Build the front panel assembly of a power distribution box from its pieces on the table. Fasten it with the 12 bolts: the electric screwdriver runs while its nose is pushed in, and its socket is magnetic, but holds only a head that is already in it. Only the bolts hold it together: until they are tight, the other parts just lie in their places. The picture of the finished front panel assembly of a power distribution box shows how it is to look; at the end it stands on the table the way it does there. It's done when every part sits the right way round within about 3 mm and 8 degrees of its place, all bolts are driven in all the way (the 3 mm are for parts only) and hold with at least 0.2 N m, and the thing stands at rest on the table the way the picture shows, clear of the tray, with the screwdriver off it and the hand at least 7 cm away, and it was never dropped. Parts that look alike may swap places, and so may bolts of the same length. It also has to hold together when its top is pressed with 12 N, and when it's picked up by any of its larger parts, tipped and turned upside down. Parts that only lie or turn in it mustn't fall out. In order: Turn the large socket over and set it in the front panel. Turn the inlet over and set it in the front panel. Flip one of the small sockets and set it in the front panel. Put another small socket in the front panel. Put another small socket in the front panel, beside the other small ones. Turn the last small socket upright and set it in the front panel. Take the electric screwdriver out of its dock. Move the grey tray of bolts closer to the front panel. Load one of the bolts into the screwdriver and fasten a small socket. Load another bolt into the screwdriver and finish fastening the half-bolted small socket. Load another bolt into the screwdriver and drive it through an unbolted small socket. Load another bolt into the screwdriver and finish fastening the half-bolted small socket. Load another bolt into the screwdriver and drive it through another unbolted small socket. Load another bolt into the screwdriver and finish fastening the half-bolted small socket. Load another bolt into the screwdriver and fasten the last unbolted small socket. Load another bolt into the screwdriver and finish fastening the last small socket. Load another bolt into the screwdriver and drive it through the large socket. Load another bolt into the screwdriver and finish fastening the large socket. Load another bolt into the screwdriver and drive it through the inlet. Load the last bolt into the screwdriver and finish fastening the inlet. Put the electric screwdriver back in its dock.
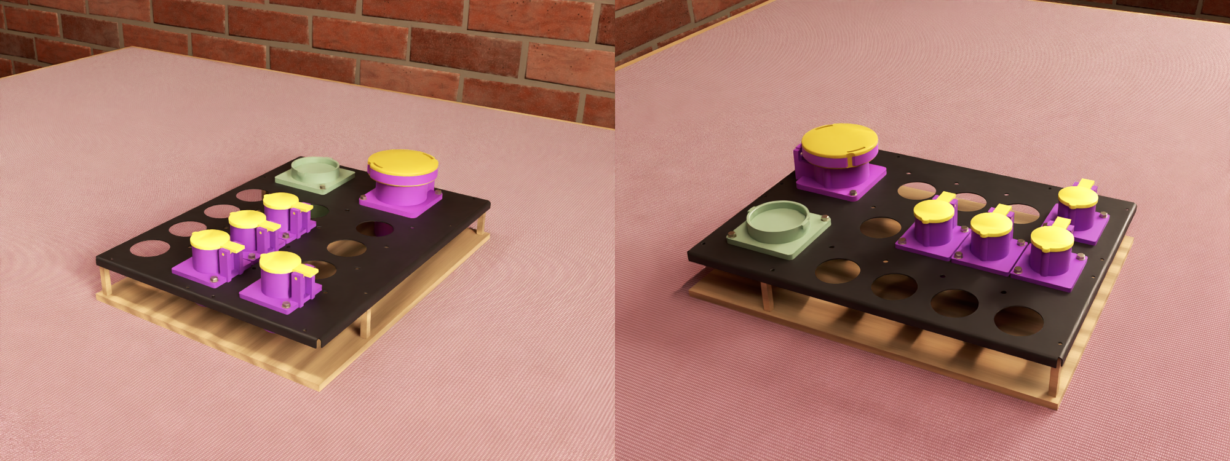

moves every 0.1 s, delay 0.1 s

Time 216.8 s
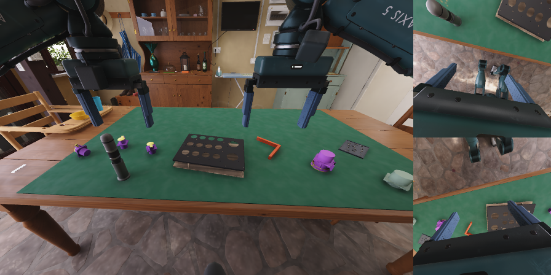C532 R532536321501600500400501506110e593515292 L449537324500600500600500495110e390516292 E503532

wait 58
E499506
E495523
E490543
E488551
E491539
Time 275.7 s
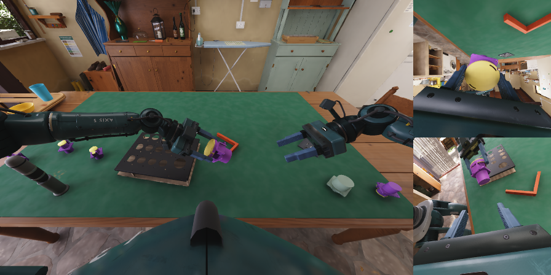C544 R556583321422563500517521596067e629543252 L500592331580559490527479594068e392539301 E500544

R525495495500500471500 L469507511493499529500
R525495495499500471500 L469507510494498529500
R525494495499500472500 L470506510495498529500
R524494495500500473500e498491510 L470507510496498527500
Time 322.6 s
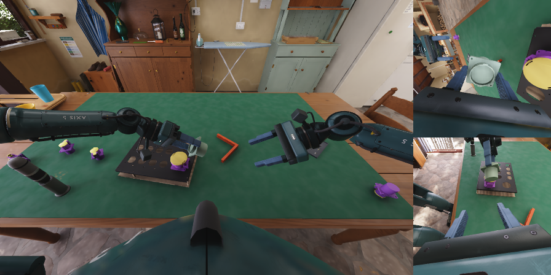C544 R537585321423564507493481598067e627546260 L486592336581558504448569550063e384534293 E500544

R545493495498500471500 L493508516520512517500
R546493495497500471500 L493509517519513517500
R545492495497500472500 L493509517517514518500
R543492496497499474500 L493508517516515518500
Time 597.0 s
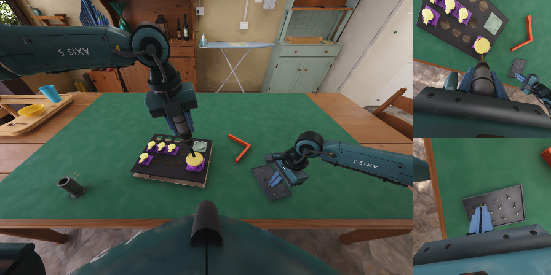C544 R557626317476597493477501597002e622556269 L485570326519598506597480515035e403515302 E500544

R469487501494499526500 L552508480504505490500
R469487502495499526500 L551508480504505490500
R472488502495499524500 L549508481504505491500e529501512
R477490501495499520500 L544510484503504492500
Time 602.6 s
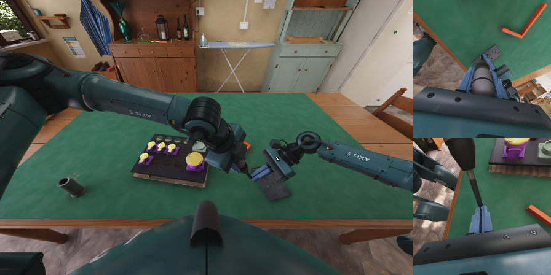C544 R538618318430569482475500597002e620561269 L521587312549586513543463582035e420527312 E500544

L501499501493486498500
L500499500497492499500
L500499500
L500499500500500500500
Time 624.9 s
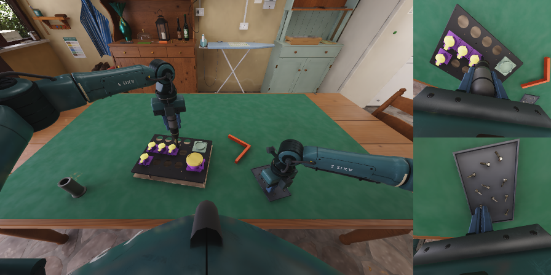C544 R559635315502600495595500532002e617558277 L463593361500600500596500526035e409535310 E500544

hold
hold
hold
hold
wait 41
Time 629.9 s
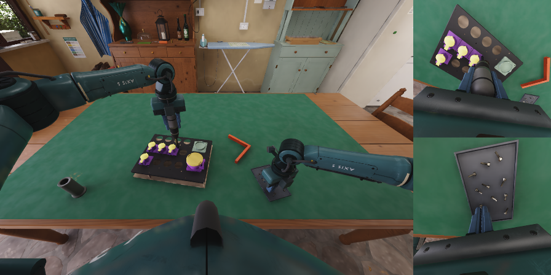C544 R559633315501600495594501534002e617558277 L463592361500600500597500525035e409535310 E500544

R495491501499491506500 L500487500
R494490501500487508500 L501477499501500499500
R491491500500483511500 L506473495501501499500
R489493501500479513500 L512472491501501498500
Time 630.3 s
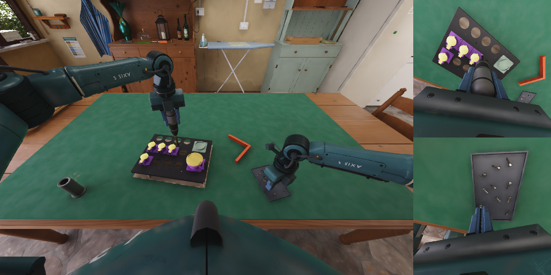C544 R556629315491599493586511550002e619556275 L464585360501600501597499525035e408532309 E500544

R489494501501478514500 L518474485501502496500
R489494501502478515500 L524476479501503495500
R488494501503477515500 L531481473502504493500
R488494501504477516500 L537485469502504492500
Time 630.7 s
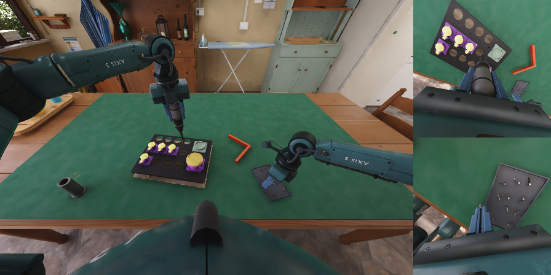C544 R551627316473596489561526575002e620556273 L473575352508600503597491521035e407528308 E500544

R488494501506477516500 L539490466502504492500
R488493501507478516500 L540492464502504492500
R488494501508479516500 L540496463503504492500e505498502
R488494502508479517500 L540499463503504491500
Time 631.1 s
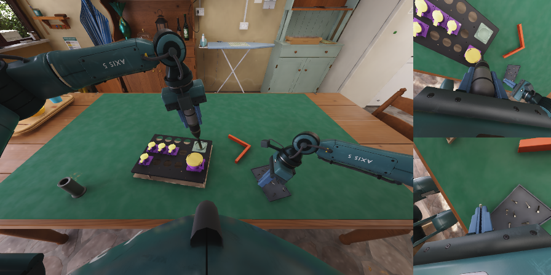C544 R546624316455588486527528592002e621557271 L490572337520598506597479515035e409528309 E500544

R489493502509479516500 L540500463503505492500
R488493502511480516500 L539502465503505492500
R489493501511482516500 L538504467503504492500
R490494500511484515500 L535507470502503492500
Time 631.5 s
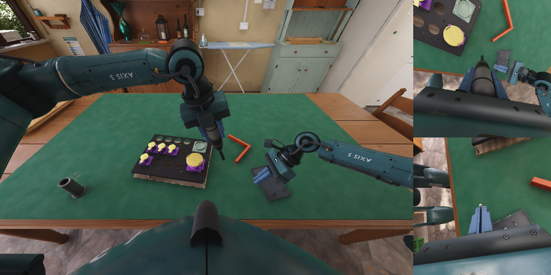C544 R541622317440578483494517598002e621560270 L506574322532594509594468507035e414529311 E500544

R491494501510486513500 L532511475502503494500
R493496501508489511500 L527513481502503495500e518504505
R496497501505493507500 L521513488
R497498501503496504500 L514511493501501498500
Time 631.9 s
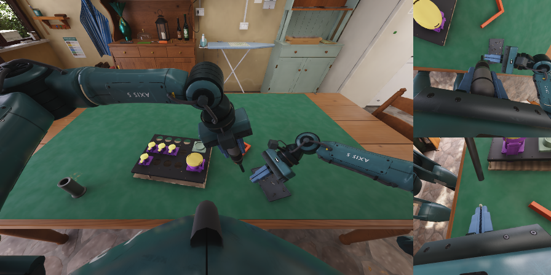C544 R538619317431570481477503597002e620562269 L518579314538592510592461503035e422531313 E500544

R498498501502498502500 L508507498
L504504500
L501502501
hold
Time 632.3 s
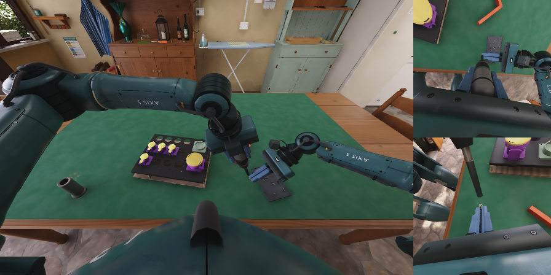C544 R537619318430569481475501597002e620562270 L521581313539591510592460502035e424532314 E500544

hold
hold
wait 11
L502501499
L504505498
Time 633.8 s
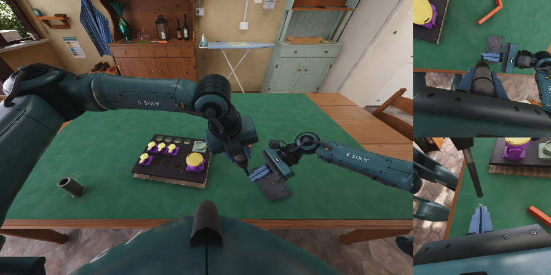C544 R537619318430569481475501597002e620562270 L521582313539591510592460502035e424532314 E500544

L506507498
L506507498
L505506499501500499500
L503504500
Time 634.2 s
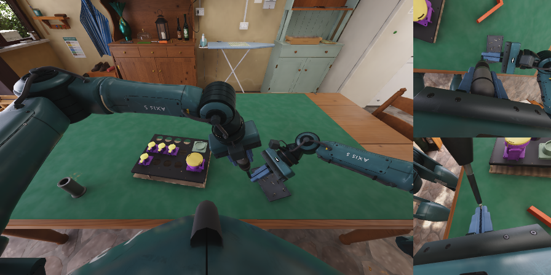C544 R537619318430569481475501597002e620562270 L523585313540591511592460502035e426534314 E500544

L502502500
L501501501
L501501501
L499501500
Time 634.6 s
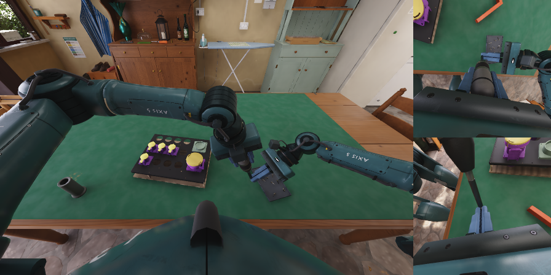C544 R537619318430569481475501597002e620562270 L524586313540591511591460502035e427535314 E500544

hold
L498501499
L499501499
L499501499
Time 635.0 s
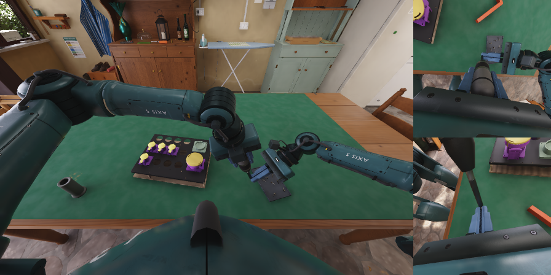C544 R537619318430569481475501597002e620562270 L523586313540591511591459502035e426535314 E500544

L499501499
L500501499
L500501499498495498500
L498500499495489495500
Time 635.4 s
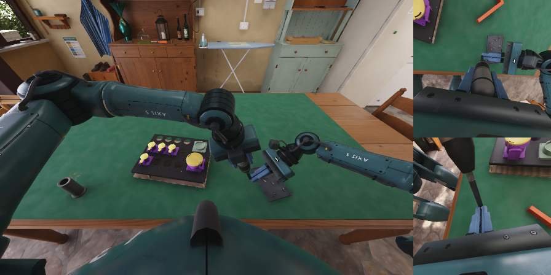C544 R537619318430569481475501597002e620562270 L523587312540591511591459505035e426535314 E500544

L496500499493484493500
L496501499493483493500
L496501499493483493500
L496501499492484493500
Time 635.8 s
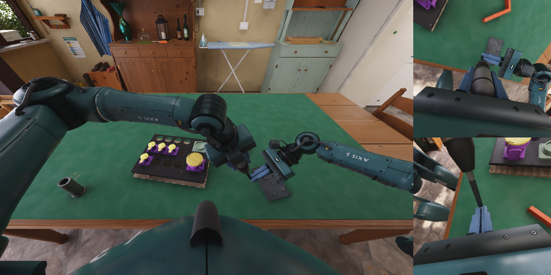C544 R537619318430569481475501597001e620562270 L521588312546588513582452530035e421539314 E500544

L497500499492484495500
L499500500491484496500
L501499500491484497500
L501499500491483497500
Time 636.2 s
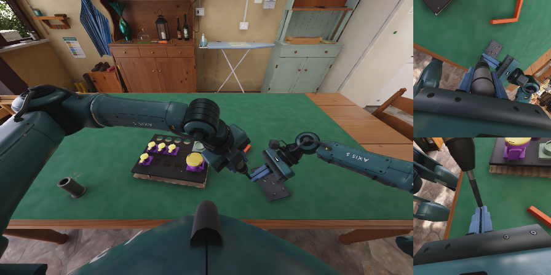C544 R537619318430569481475501597002e620562270 L521588312549586513569453554035e419542313 E500544

L501499500491483497500
L500499500491484497500
L500499501491484497500
L500499500491484497500
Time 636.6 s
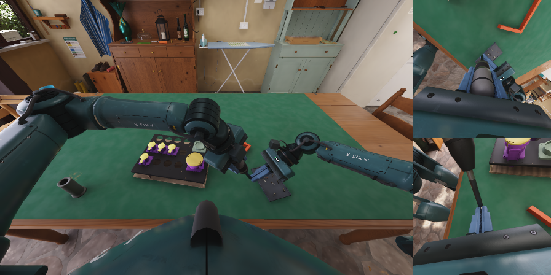C544 R537619318430569481475501597002e620562270 L521588312549586513552459575035e419543313 E500544

L500499500491483497500e501501500
Re500497501 L501500500491484497500
L501499500494488498500
L500499500497494499500
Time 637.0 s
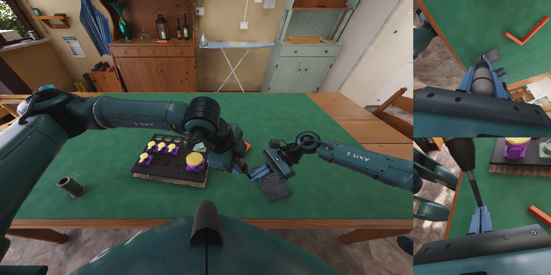C544 R538619318430569482475500597001e620561270 L521588312549586513533468589035e419544313 E500544

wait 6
L500499500
L500498500
hold
hold
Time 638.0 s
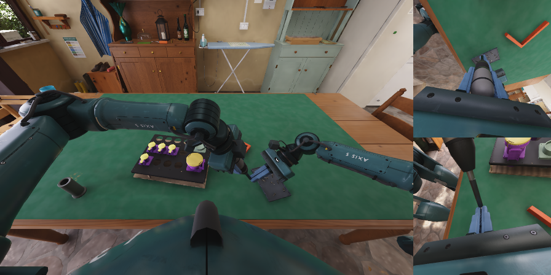C544 R537619318430569481475501597001e620562270 L521588312548587513531469590035e419544313 E500544

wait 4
L499498500
hold
hold
hold
